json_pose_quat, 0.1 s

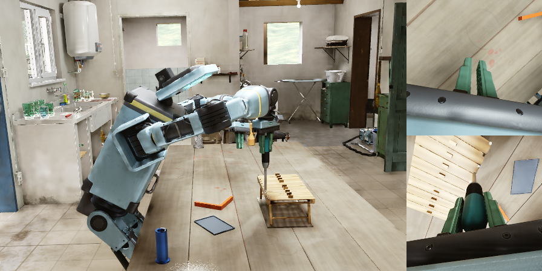R 536 -196 1049, -1 0 -100, -75 -66 1, 31. L 470 254 959, 0 -34 -94, -77 -60 22, 10. Base. Camera 319 -1681 1416, -2 98 -20, 100 1 -3
{"right": {"position": [0.536, -0.196, 1.049], "rotation": [0.003, 0.910, -0.415, -0.002], "gripper": 0.031}, "left": {"position": [0.470, 0.254, 0.959], "rotation": [0.157, 0.893, -0.416, 0.073], "gripper": 0.010}, "base": [0.000, 0.000, 0.000]}

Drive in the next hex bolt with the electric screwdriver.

{"right": {"position": [0.536, -0.196, 1.046], "gripper": 0.000}, "left": {"rotation": [0.157, 0.893, -0.415, 0.073]}}
